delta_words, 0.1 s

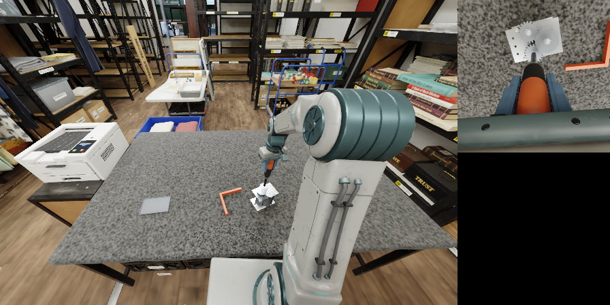R 186 519 485, 0 100 0, -96 0 -28, 32. Base. Camera 765, 0 66 75, 100 0 0

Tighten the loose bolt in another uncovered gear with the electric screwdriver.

R down 5 tipaway 0 close 32 B500500500
